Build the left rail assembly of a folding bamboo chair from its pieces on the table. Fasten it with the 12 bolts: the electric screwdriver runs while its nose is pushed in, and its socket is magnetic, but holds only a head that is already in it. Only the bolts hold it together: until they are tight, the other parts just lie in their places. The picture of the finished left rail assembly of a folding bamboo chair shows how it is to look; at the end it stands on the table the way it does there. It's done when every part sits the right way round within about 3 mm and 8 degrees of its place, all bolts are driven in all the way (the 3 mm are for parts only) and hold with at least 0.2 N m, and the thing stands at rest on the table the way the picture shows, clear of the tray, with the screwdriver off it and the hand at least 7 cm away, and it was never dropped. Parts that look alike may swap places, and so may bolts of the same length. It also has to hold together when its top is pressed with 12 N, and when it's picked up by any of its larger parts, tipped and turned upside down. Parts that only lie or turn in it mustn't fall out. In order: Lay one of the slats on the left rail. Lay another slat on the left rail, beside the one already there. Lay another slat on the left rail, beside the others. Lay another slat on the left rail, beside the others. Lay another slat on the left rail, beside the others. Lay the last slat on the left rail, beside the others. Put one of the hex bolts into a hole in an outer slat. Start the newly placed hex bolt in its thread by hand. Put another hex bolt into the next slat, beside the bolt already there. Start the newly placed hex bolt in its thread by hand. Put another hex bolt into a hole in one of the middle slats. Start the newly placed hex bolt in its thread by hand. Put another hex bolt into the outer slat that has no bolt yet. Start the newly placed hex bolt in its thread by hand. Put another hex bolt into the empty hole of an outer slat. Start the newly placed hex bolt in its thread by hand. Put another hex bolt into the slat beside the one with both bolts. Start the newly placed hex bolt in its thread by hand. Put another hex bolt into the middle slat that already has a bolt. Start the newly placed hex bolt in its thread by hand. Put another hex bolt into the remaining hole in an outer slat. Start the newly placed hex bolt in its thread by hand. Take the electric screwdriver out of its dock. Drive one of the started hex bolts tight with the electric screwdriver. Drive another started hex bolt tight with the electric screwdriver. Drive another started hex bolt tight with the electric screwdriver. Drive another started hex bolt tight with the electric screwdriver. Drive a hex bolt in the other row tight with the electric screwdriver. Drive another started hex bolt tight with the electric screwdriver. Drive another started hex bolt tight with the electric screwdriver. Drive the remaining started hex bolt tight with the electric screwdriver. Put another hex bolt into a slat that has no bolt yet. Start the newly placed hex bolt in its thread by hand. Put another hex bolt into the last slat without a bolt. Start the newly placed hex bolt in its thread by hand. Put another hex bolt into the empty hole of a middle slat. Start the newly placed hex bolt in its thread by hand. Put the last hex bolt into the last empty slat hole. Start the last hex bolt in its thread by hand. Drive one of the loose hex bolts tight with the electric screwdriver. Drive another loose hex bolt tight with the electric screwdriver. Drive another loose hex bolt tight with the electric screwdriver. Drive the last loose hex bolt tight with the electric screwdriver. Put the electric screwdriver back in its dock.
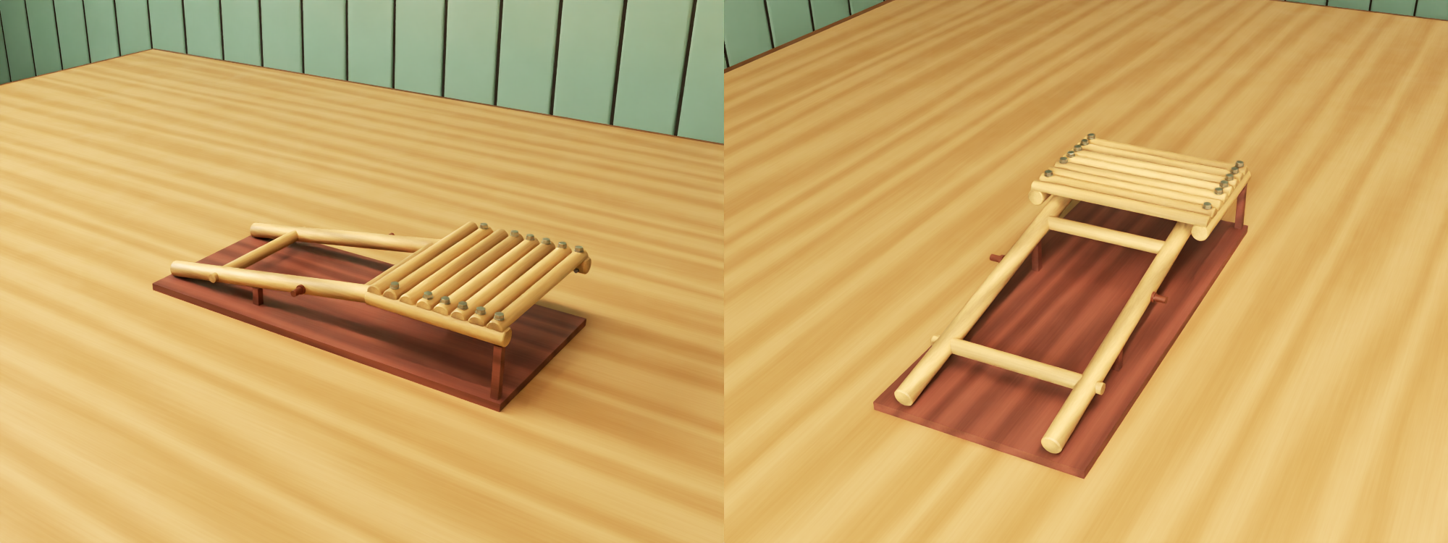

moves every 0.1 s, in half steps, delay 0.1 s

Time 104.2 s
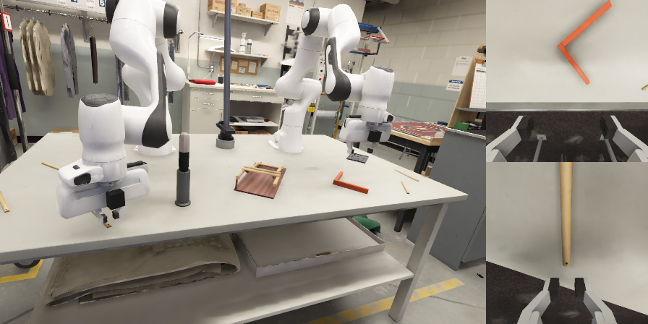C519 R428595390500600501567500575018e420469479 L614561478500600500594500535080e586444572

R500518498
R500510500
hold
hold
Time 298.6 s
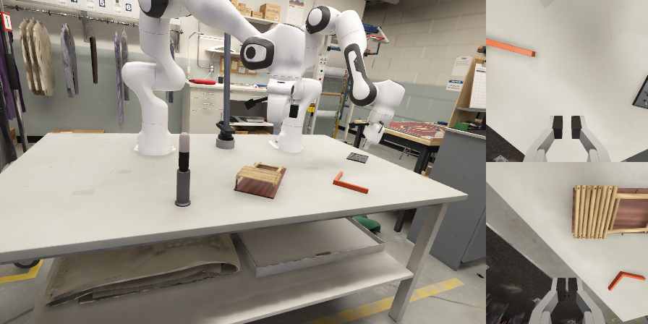C519 R530541445501600500528500596003e433450505 L646570535481598505529501596010e592439589

R433448483 L556512593503500508500
R420468479 L556514593503498508500
R405484472 L556512593505498509500
R397496469 L554512592505500509500
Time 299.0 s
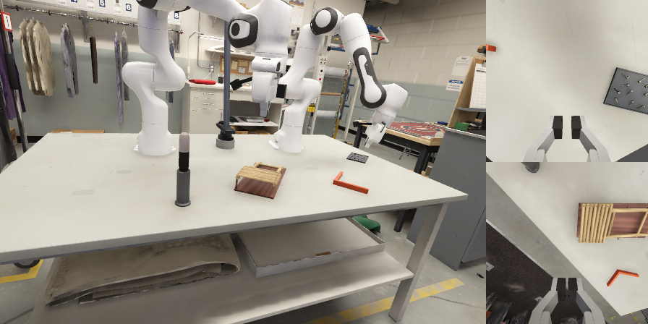C519 R516529441501600500528499596003e427444513 L657573555474596506529501596010e596440590

R397500469 L554512592503500506500
R397500471 L555514590503500506500
R392498472 L557512587505500509500
R392498472 L552512580
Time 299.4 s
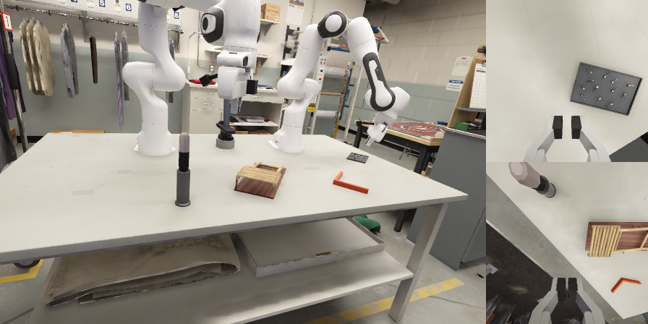C519 R495529434501600501528499596003e421440521 L668575575468594508529501596010e603442588

R394498472 L541510569503498506500
R395500469 L529508551
R395502467 L520506536502500502500
R397504467 L510502521
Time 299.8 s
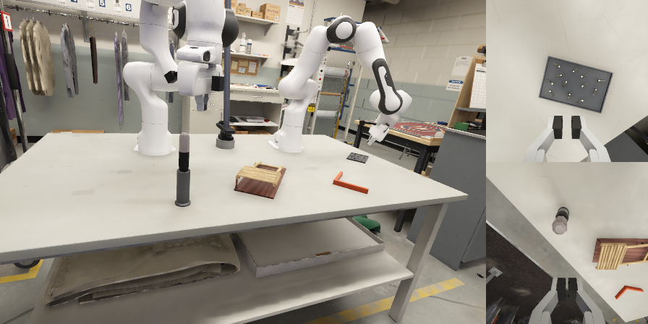C519 R473529428501600501528499596003e417438526 L677577589463593510528501596010e610446585

R397502471
R396504473
R402506473
R410520474
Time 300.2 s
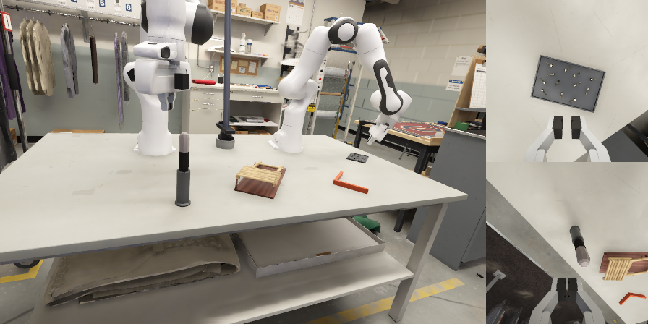C519 R451529421501600501528499596003e414437527 L678578592463592510529501596010e611447585

R418536475
R424556478
R434570481
R444580482 L502500500
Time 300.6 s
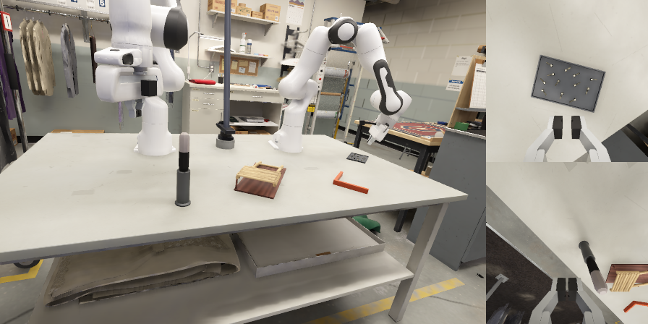C519 R434536416501600501528499596003e411438523 L678578592463592510529501596010e611447585

R452588483
R455580485 L500500500
R461564488
R471544489
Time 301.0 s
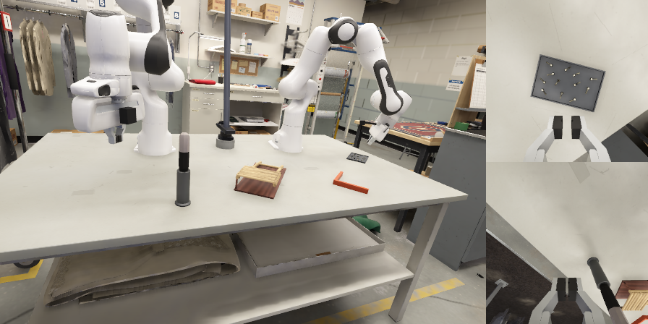C519 R423553412501600501528498596003e408442512 L678578592463592510529501596010e611447585

R483532494
R490516497
R496506500
hold
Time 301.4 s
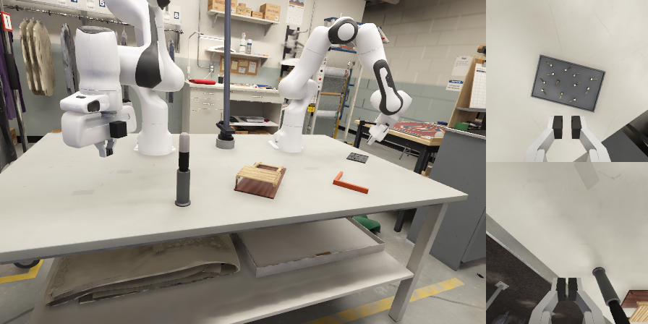C519 R418560410501600501528499596003e406444507 L678578592463592510529501596010e611447585

R500500500
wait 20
L498502500500504502512
L494504501502510504500
L487508505503520508500
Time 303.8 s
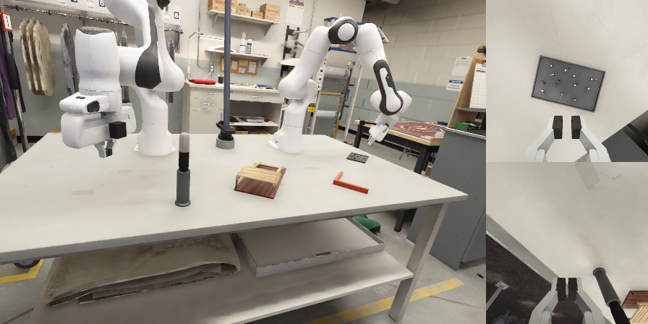C519 R418560410500600501528499596003e406444507 L678578592463592511531501595016e611447585

L479512506507532513500
L471520507510546515500
L465524510514558520500
L460528514518566520500e497516457
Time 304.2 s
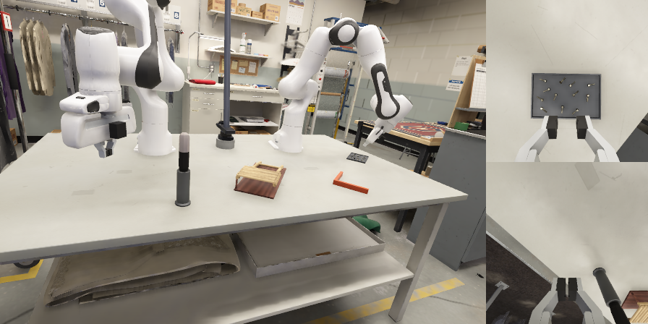C519 R418560410500600501528499596003e406444507 L674580593459588523550500587022e612448582

L460530516522568520500
L464532512522566516500
R500500500 L468534513521558512500
L475534509517544508500
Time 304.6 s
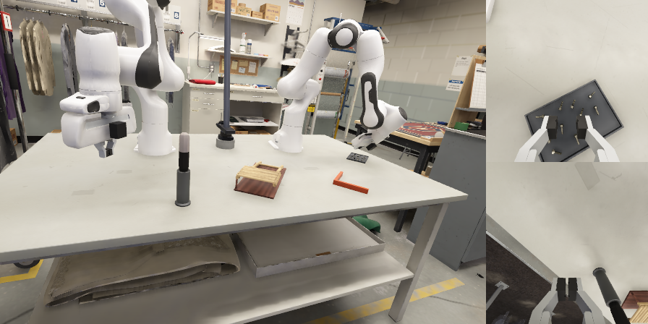C519 R418560410500600501528499596003e406444507 L665587596468576556587501549022e611452573

L483532508514530503500
L489526505508518503500
L496520502502510500500
L498512498
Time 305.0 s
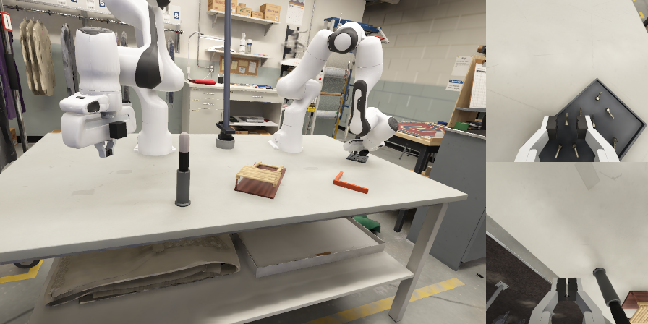C519 R418560410500600501528499596003e406444507 L662593598477570568595501531022e611456566

L498504500500500500500
L500500500
hold
hold
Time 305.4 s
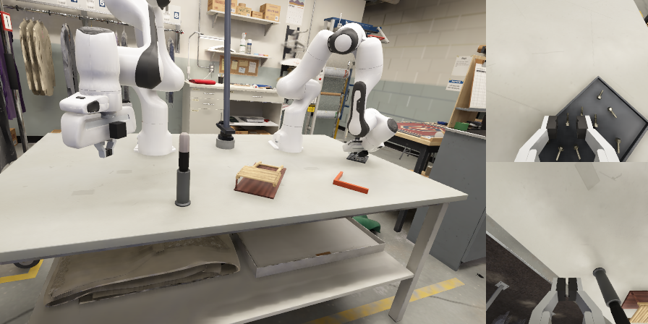C519 R418560410500600501528499596003e406444507 L662595598478570568596501529022e611457565

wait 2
L500500500500500500488
L500502498
L502504498
L502506498
L500506498
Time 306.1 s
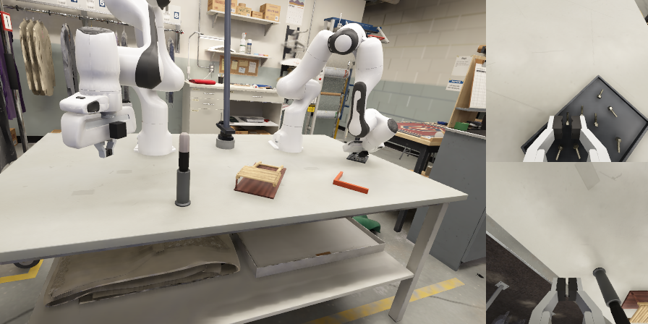C519 R418560410500600501528499596003e406444507 L662595597478570568596501529010e612457564

L500508498
hold
L500506500
L500504500
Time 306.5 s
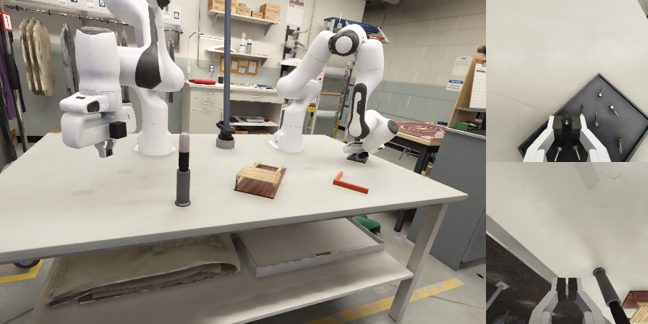C519 R418560410500600501528499596003e406444507 L662596597478570568596501530010e612459563

L498504500
L500502500
L500502500
L500502500
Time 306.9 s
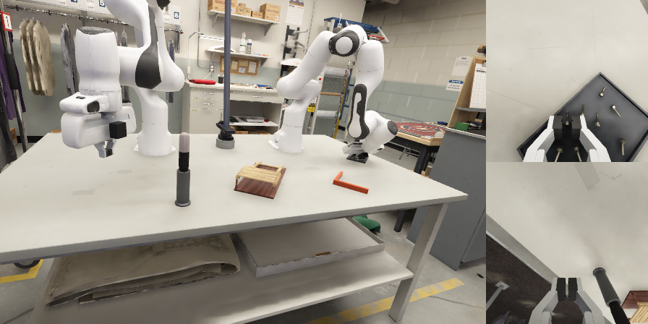C519 R418560410500600501528499596003e406444507 L662597597478570568596501530010e613459563

L500502500
hold
hold
L500502500
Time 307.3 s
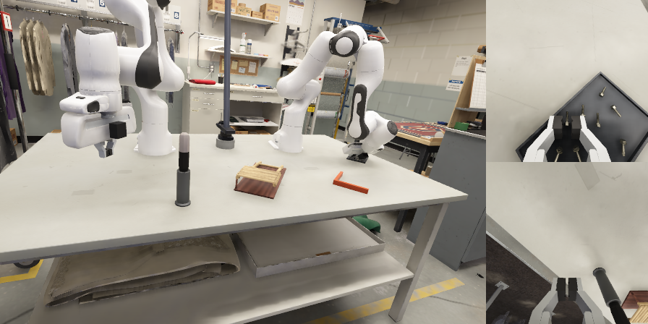C519 R418560410500600501528499596003e406444507 L662598597478570568596501530010e613459563

L500502502
L500502502
hold
hold
L500502502
L500504502
hold
L500500500
L500500502
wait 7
L498498500
L496496500500502500500
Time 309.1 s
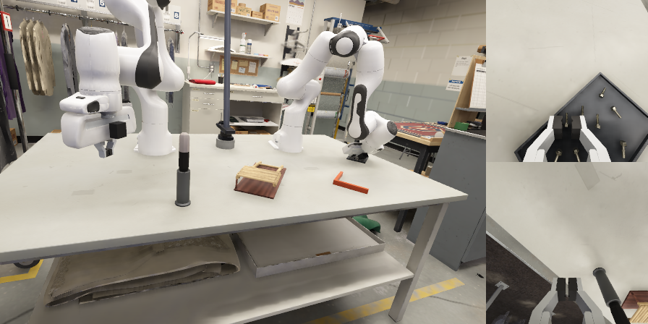C519 R418560410500600501528499596003e406444507 L662598598478570568596501530010e613460563

L498498498500504500500
hold
L500502498500502500500
L500504500500502500500
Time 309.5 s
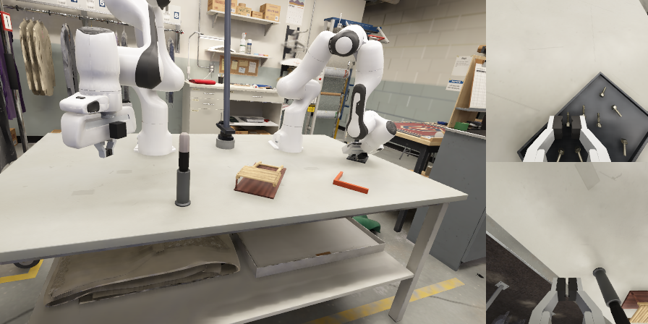C519 R418560410500600501528499596003e406444507 L662597597480570568596501528010e613459563

L500504500500502500500
hold
L500500500
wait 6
L500500500500500500497
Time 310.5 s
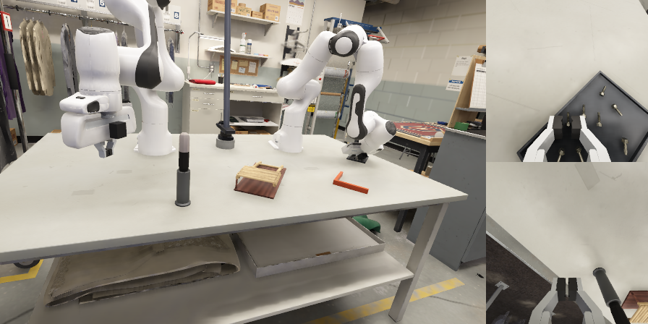C519 R418560410500600501528499596003e406444507 L662598597480570569596501527010e612459562

hold
L500500500500500500497
hold
hold
L500500500500500500497
